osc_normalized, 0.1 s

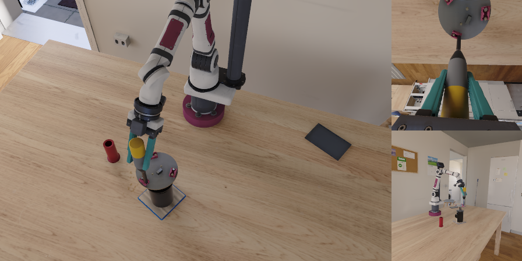R 469 -20 335, 49 -6 -87, 11 99 -1, 37. Camera 844 283 1118, -54 -20 -82, -34 94 -1

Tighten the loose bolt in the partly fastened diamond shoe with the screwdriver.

[0.000, 0.000, 0.000, 0.000, 0.000, 0.000, 0.32]
